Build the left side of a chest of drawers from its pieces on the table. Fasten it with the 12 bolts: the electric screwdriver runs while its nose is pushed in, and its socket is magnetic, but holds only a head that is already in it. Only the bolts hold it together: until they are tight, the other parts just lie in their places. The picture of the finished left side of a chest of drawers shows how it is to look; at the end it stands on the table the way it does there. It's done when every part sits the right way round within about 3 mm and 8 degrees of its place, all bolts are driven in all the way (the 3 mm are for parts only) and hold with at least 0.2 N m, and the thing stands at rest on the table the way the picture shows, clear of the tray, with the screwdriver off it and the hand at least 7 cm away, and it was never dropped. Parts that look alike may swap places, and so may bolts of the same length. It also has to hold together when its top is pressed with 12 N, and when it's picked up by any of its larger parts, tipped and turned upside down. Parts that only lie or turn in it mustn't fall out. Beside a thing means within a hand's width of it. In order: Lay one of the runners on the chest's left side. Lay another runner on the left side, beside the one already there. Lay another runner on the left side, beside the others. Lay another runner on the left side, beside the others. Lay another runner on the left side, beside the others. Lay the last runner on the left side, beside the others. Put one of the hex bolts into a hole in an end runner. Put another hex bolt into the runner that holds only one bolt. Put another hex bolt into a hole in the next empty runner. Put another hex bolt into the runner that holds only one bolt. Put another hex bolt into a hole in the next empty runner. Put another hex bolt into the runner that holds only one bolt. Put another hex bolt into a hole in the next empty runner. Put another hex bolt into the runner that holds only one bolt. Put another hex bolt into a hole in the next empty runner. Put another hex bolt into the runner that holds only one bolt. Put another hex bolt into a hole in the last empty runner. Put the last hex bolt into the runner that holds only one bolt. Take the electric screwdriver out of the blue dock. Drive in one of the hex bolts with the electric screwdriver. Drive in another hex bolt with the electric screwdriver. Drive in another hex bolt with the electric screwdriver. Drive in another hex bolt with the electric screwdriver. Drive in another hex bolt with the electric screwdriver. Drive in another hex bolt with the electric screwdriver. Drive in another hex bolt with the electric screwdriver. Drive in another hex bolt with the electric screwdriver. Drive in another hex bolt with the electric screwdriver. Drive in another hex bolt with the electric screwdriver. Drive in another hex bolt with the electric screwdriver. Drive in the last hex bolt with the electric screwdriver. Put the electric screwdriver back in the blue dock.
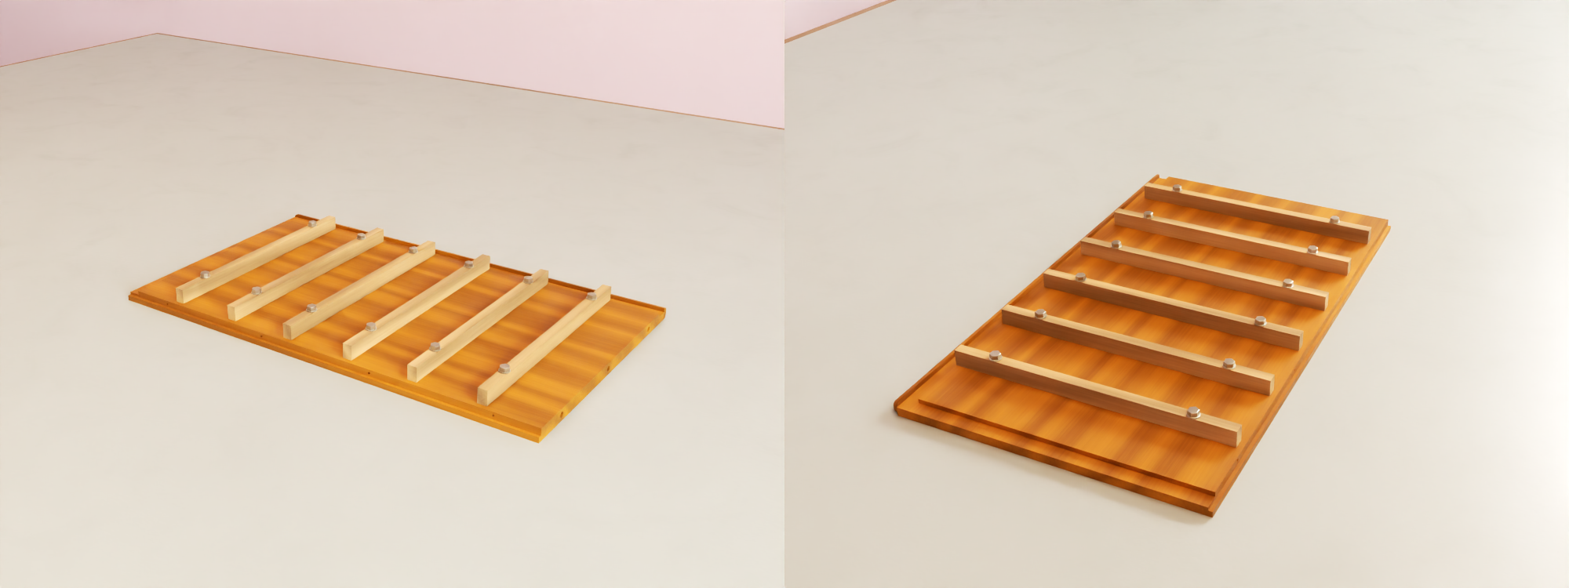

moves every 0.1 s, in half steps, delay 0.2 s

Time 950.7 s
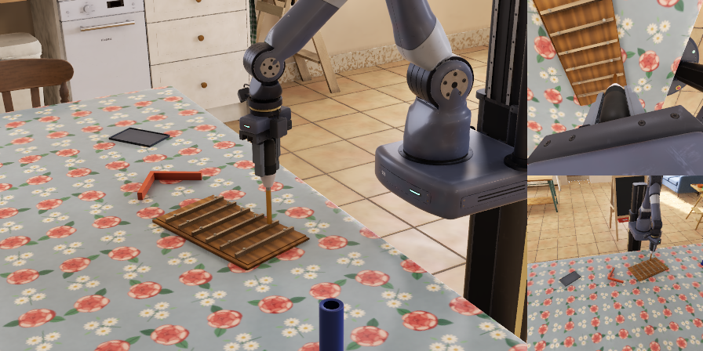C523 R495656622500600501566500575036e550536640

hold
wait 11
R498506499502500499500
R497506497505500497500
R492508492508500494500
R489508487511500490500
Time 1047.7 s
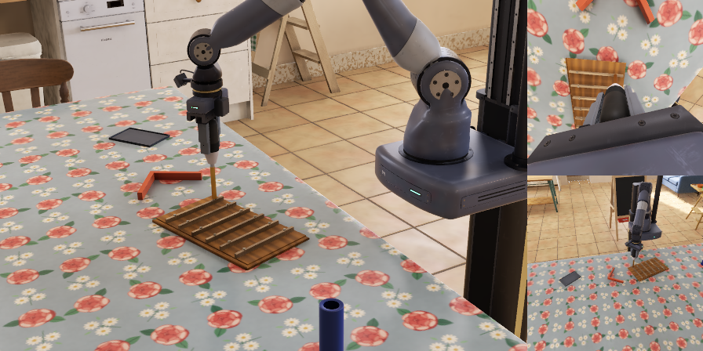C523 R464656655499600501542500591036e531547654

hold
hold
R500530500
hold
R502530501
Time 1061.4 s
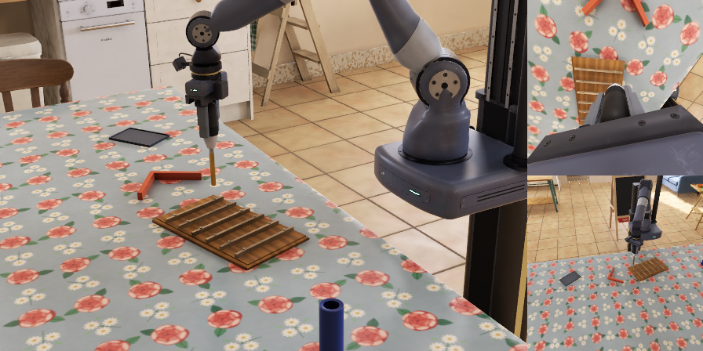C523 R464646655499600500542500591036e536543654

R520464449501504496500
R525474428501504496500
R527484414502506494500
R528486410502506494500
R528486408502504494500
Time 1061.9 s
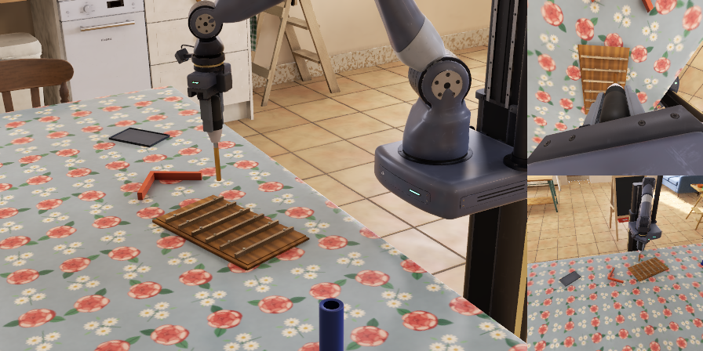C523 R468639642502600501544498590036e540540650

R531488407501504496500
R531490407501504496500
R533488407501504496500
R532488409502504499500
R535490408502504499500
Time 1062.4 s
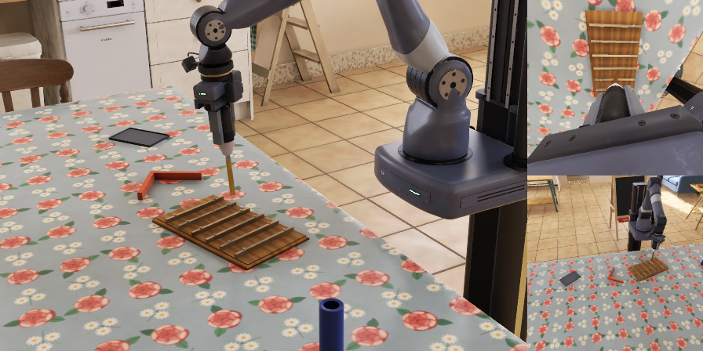C523 R475636616507600503548494587036e543540639

R536490410502504499500
R536488412502504501500
R536486410502504501500
R537484408502504501500
R539486409502506501500
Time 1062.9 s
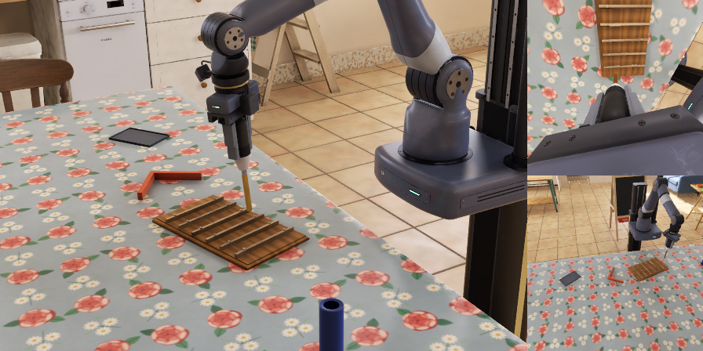C523 R484634591507600506552491585036e546541628

R538488413499506502500
R537486415499506504500
R539486415499506504500
R539486413499508504500
R539486415499508504500
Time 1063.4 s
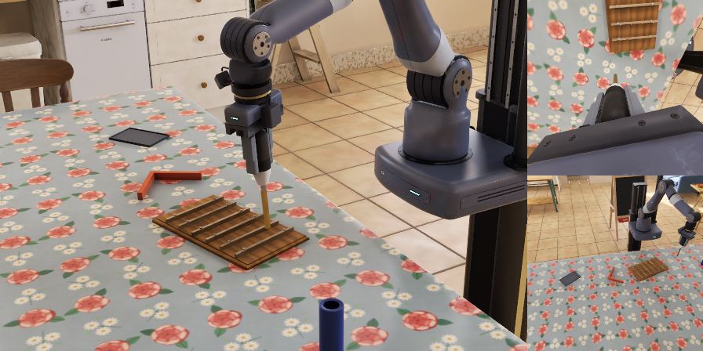C523 R494631565505600507556492582036e549544617

R539486415497508503500
R540486418497510503500
R540484420497510503500
R540484420495510505500
R540484420495512505500
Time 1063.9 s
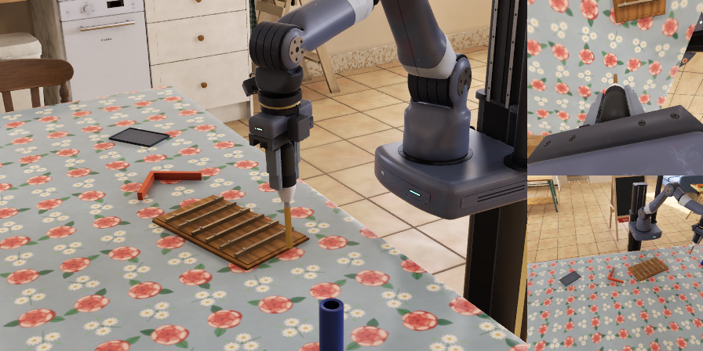C523 R504628541503600505564494577036e552549605

R541484422495512505500
R539488421495508503500
R537494423496506501500
R531502430
R524506440
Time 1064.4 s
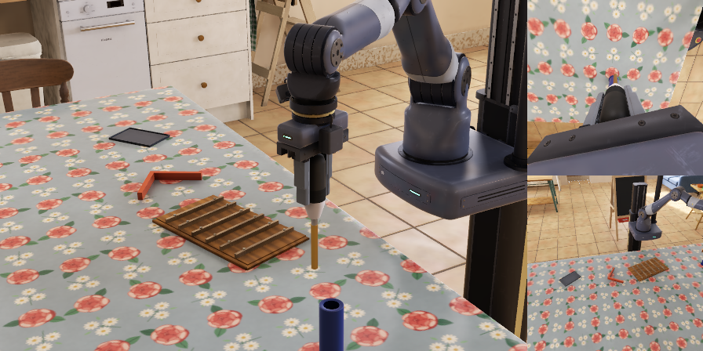C523 R515625519499600501571500571036e555557593

R517508459
R509510480
R503506495
hold
hold
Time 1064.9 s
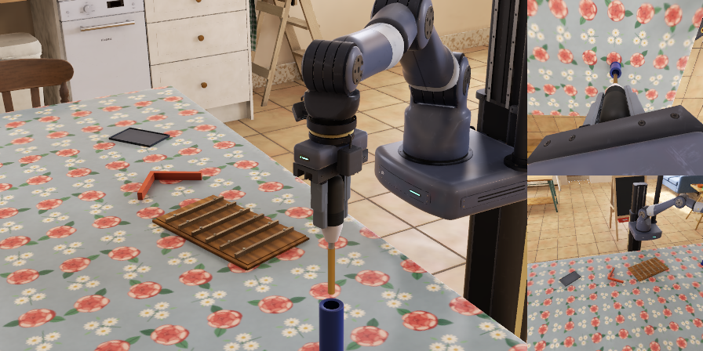C523 R519628506499600501571500570036e556570583

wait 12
R501504502
R501518502499500502500
R501534504
R501544504
R501552504
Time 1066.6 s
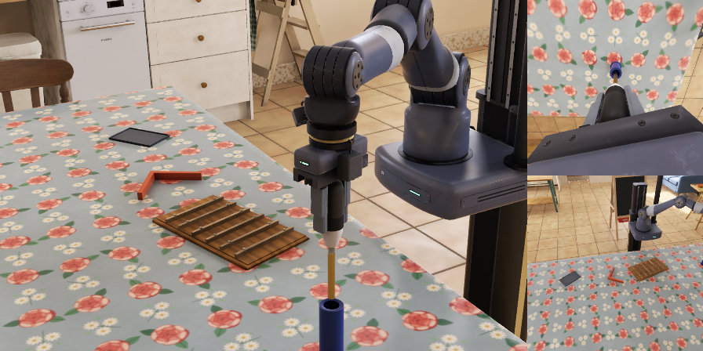C523 R519630506499600501571500570036e556570582

R501554504
R501554504
R499552504
R501548502498502499500
R501546502
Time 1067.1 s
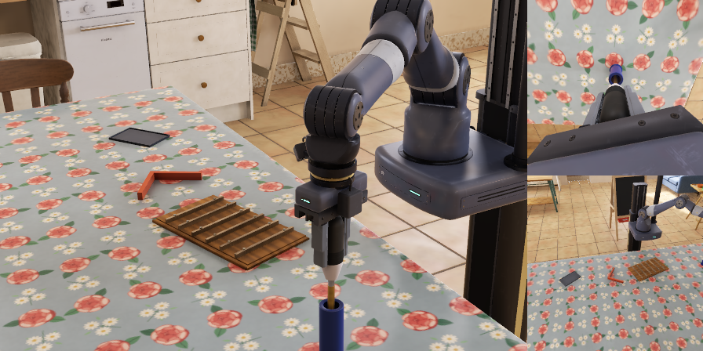C523 R519645506499600501571501570036e555572582

R501534504
R501522504
R501510502
R501506502
hold
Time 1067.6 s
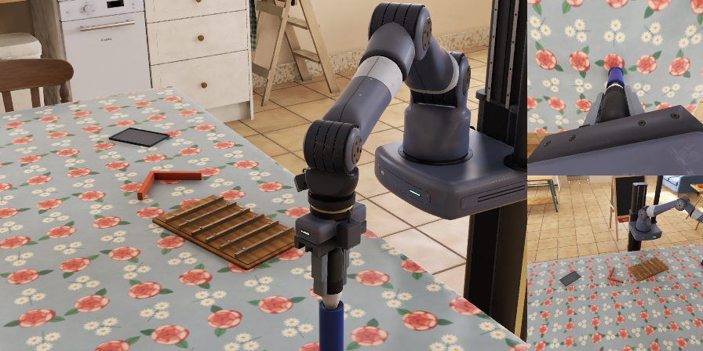C523 R519657506499600500572501570036e554575580

hold
hold
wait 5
R499498502499500502522
hold
R501500502500500500500
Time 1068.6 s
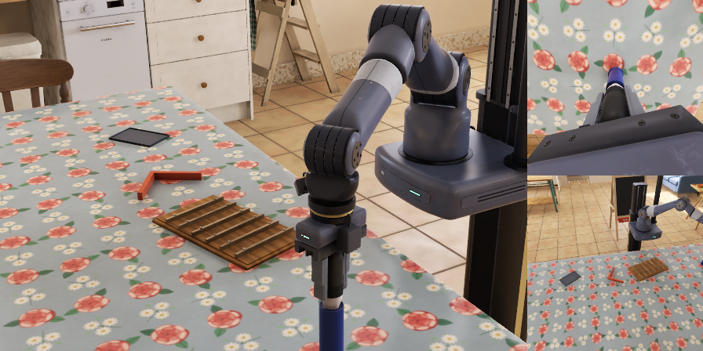C523 R519658506499600500572501570036e554575580

hold
hold
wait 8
R501496502500500500505
R501486502
R499474502
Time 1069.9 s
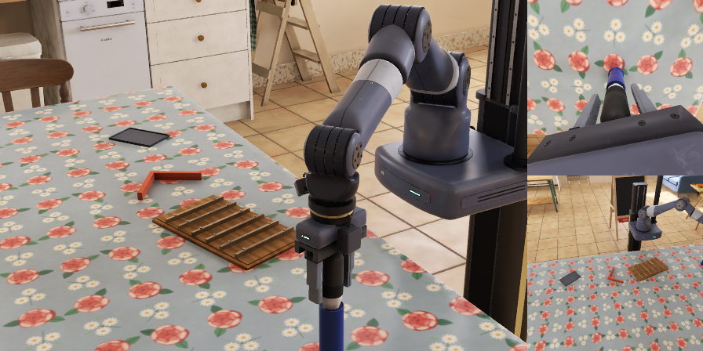C523 R519658506499600500572501570058e554575580

R501454502
R501438502500500500503
R501426502
R501424502500500500503
R499426502
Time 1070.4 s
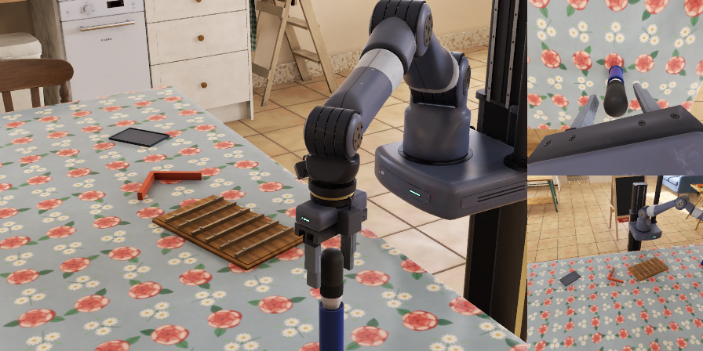C523 R519649506499600500572501570066e555572581

R499434502
R499450502
R501466502
R501484504
R501494504500500500504
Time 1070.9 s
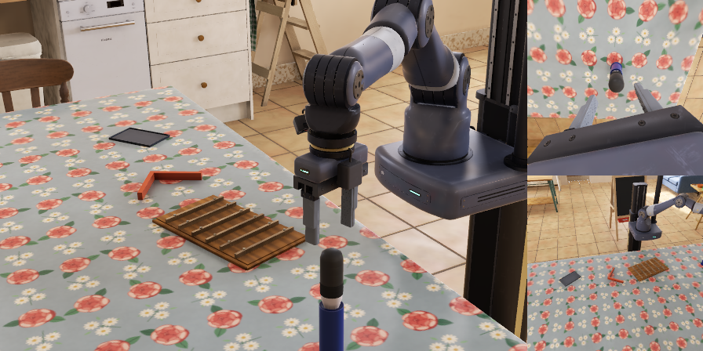C523 R519632506499600500572501570069e556570583

hold
hold
R499498502500500500497
hold
R501498502
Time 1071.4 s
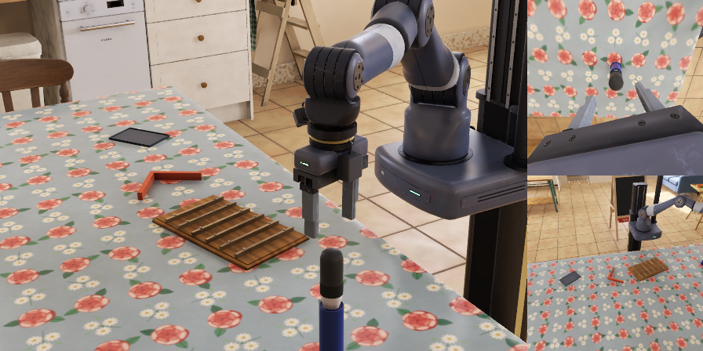C523 R519630506499600500572501570073e556569583

hold
hold
hold
hold
hold
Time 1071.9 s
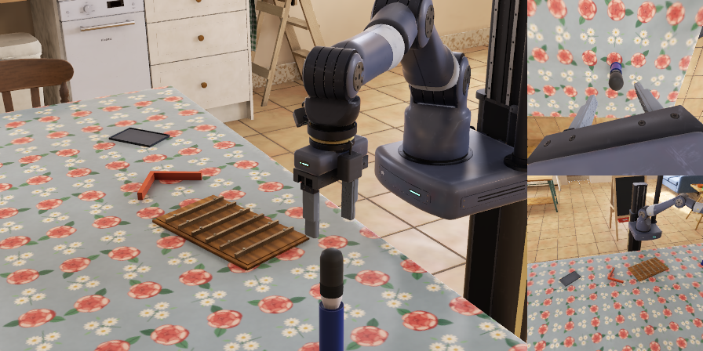C523 R519630506499600500572501570070e556570583

hold
hold
hold
hold
hold
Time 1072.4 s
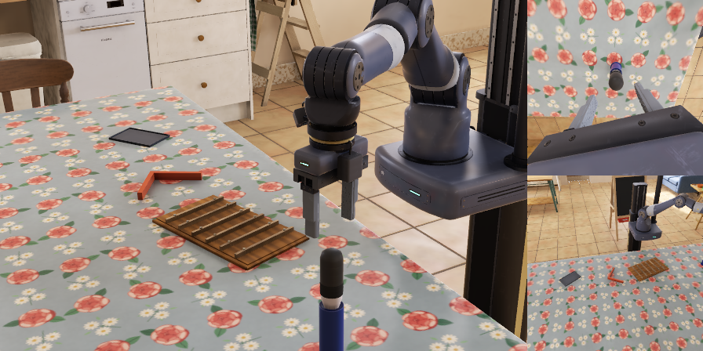C523 R519630506499600500572501570070e556570583

done
